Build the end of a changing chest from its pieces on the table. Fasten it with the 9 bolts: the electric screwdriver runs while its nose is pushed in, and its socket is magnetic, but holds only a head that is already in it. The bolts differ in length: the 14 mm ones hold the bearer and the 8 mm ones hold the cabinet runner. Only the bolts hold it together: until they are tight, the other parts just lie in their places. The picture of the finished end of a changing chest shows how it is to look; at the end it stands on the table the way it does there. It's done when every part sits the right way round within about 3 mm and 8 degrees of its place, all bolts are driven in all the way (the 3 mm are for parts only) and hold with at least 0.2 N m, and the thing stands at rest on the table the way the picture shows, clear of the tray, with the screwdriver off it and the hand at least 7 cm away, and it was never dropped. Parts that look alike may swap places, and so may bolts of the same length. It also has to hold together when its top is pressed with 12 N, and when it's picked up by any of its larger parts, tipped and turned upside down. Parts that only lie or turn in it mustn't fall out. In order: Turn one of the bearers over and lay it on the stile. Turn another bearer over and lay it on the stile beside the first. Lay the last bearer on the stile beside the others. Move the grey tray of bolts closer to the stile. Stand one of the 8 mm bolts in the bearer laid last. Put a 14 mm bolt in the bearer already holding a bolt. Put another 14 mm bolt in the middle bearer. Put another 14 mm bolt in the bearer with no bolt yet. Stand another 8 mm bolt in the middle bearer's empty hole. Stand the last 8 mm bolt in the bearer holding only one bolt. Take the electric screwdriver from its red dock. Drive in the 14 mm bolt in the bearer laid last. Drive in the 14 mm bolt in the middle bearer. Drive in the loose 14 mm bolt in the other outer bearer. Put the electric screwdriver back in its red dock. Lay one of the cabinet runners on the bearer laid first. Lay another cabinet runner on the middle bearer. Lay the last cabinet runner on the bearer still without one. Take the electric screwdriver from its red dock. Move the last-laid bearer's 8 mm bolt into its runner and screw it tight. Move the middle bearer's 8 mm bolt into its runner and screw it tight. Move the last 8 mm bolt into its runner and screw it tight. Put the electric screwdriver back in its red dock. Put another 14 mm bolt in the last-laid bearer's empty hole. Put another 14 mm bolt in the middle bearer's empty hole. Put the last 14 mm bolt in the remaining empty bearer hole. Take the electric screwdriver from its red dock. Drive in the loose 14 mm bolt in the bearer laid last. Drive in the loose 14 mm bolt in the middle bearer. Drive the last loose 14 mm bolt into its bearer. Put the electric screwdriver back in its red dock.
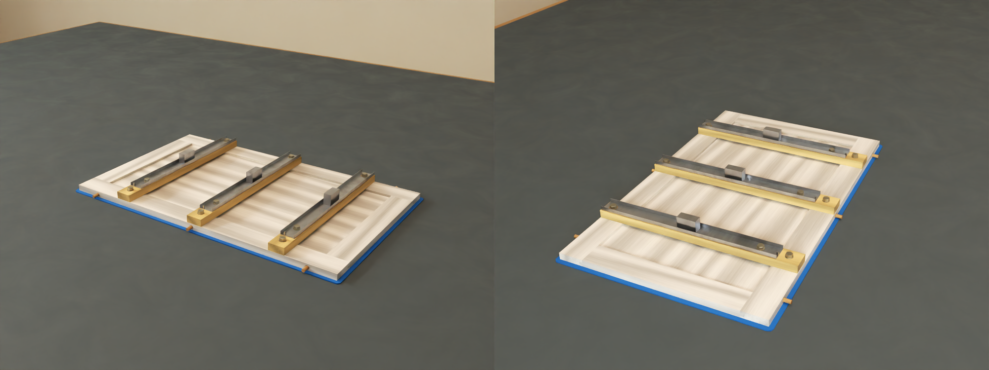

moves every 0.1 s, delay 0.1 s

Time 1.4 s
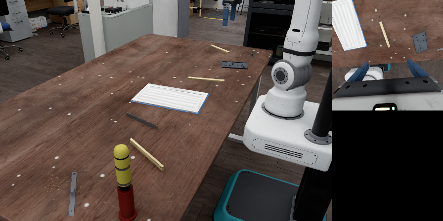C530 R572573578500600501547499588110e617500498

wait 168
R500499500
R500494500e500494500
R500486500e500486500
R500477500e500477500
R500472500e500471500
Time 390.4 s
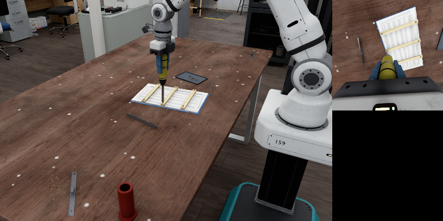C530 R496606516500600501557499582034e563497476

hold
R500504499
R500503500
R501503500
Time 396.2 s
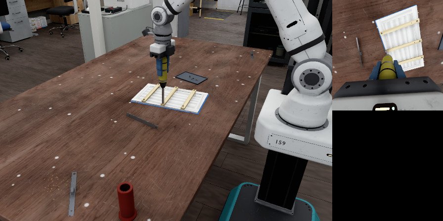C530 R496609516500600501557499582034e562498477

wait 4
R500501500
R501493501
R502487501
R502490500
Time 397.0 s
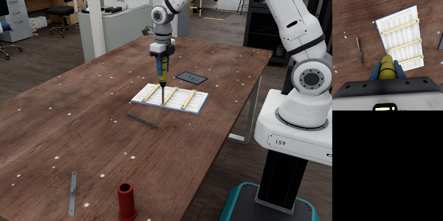C530 R496608516500600501557499582034e562497476

hold
hold
hold
hold
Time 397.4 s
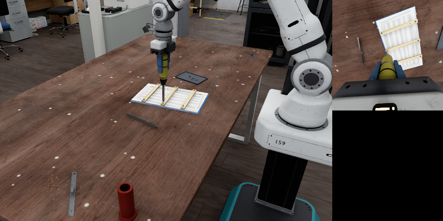C530 R497606516500600501557499582034e564496476

R500498500
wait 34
R504497499
R510492497
R521488492
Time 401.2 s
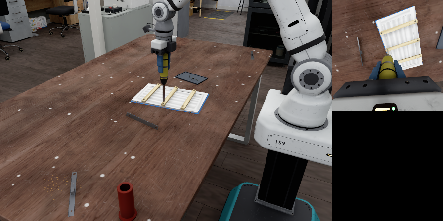C530 R497605515500600501557499582034e564496476

R533489486
R540493483
R537498484
R529502488499500499500
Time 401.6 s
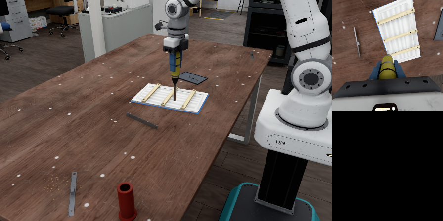C530 R511602510499600501557499582034e574490471

R519506492
R511505496
R504502498
hold
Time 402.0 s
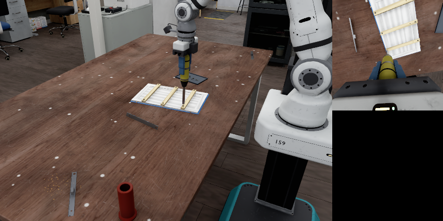C530 R518604507500600501557499582034e579487468

hold
R500499500
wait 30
R500501500
R499503500
R499504501
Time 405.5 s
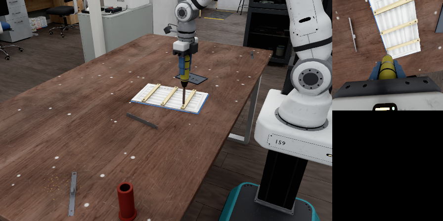C530 R518605507500600501557499582034e578487468

R500502501
R500501500
hold
hold
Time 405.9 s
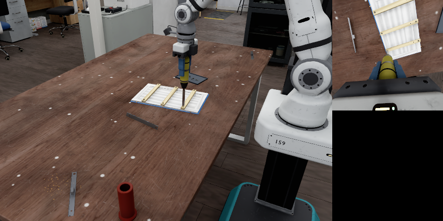C530 R518606507500600501557499582034e577488469

R500500500
R500501500
R500501500
R500501500
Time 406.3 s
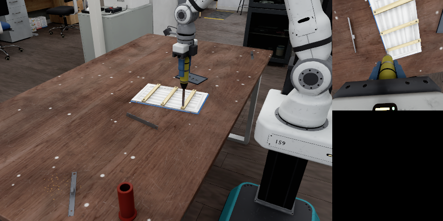C530 R517607507500600500557499582034e577488469

R500501500
R500502500
R500503501
hold
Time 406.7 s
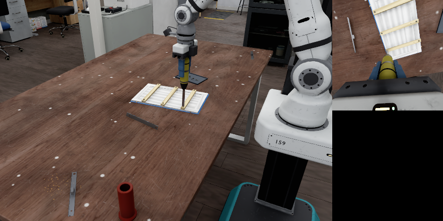C530 R517607507500600501557499582034e577488469

hold
hold
R500503500
hold
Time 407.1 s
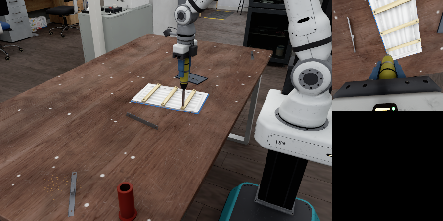C530 R517607508500600500557500582034e577488470

R500504500
hold
hold
R500503500
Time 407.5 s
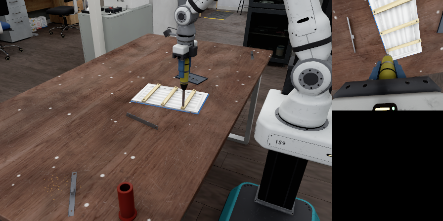C530 R517608508500600500557500582034e576488470

hold
R500504501
hold
hold
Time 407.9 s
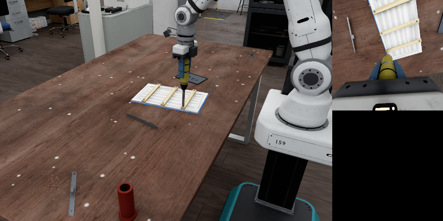C530 R517608508500600500557500582034e576488470

hold
R500504500
hold
hold
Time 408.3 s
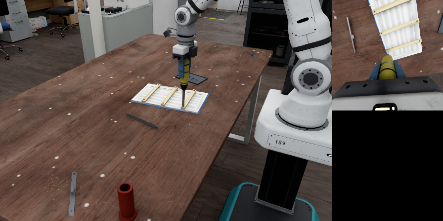C530 R517608508500600500557500582034e576489470

hold
hold
hold
R500503500
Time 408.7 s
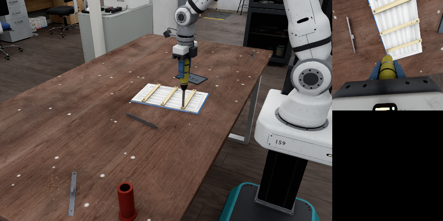C530 R517609508500600500557500582034e576489470

hold
hold
R501503500
R501504500
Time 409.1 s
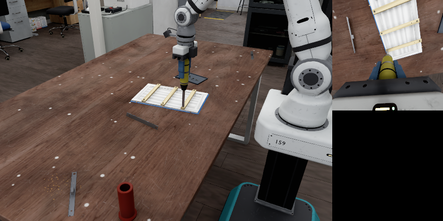C530 R517609508500600500557500582034e576489470

R500504500
hold
hold
hold
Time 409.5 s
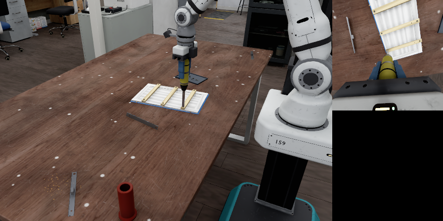C530 R517609508500600500557500582034e576489470

hold
hold
R500504500
hold
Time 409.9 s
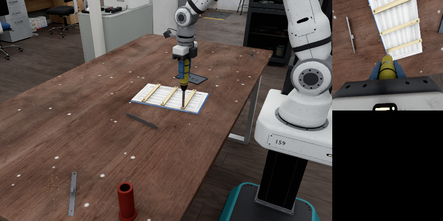C530 R517609508500600500557500582034e576489470

hold
hold
R500504500
R499504500
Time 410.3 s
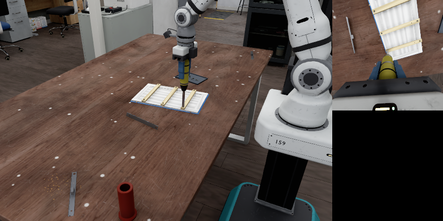C530 R517609508500600500557500582034e576489470

R499504500
R499504500
hold
R499504499
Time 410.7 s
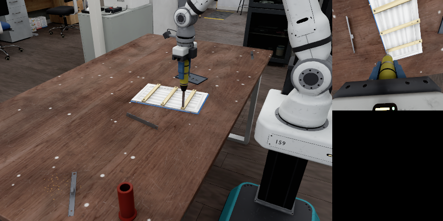C530 R517609507501600500556499583034e575489470

hold
hold
hold
hold
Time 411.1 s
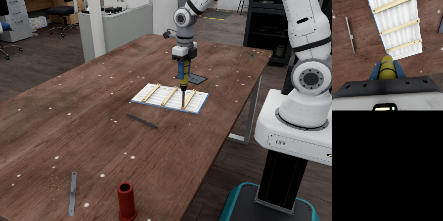C530 R517609507501600501557499582034e575489470

hold
hold
hold
hold
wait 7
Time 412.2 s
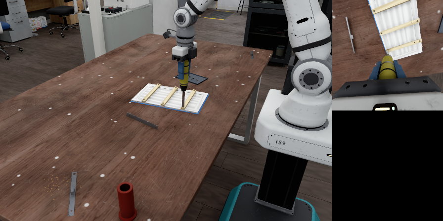C530 R517609507501600501557499582034e575489470

R500504500
hold
R500503500
R501494500
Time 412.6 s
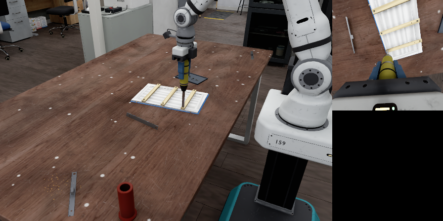C530 R517609507501600501557499582034e575489470

R502485500
R502487500
hold
hold
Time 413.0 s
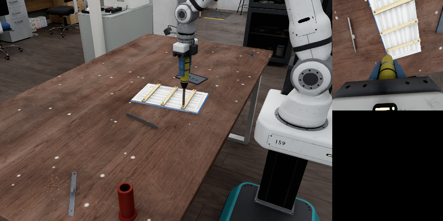C530 R518606507500600501557499582034e578488469

hold
hold
hold
hold
hold
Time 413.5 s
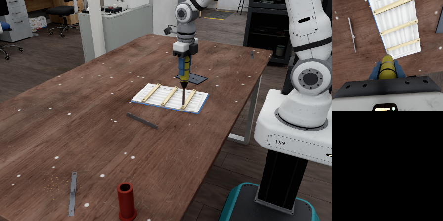C530 R518606507500600501557499582034e578488469

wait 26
R500496499
R499489497500499500500
R496480491500498500500
R493474478500494500500
R489472465500491500500
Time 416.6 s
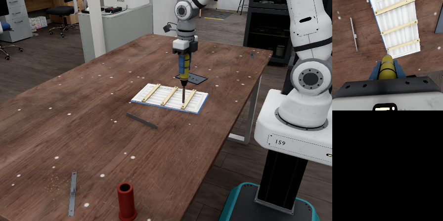C530 R517602506500600500556499583034e580486467

R486473457500488500500
R483477455500487500500
R483481453500486500500
R483484451499486500500
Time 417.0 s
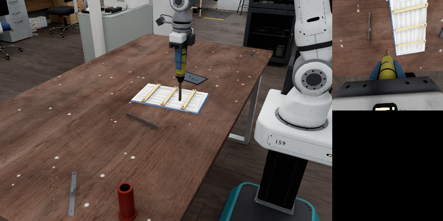C530 R512592490500600501542499591034e584484459

R483487449499486500500
R482489449499486501500
R482490448500486501500
R483489447500486500500
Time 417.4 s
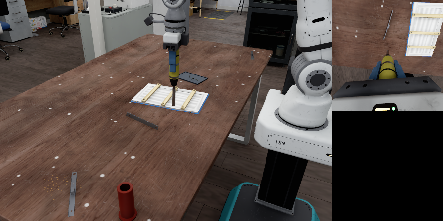C530 R505586470500600501524499597034e585483453

R483491446500486500500
R483493445499486500500
R483494446499486500500
R482494447499487500500
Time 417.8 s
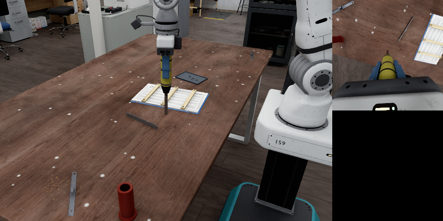C530 R498583448500600501504499600034e582484447

R481494449500488500500
R481495450500488500500
R482497449499488500500
R482499448499489500500
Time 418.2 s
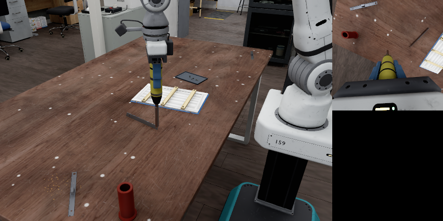C530 R491581427500600501487499599034e575486441

R483500448500490500500
R482501448500490501500
R482501448499491501500
R482502448499491500500
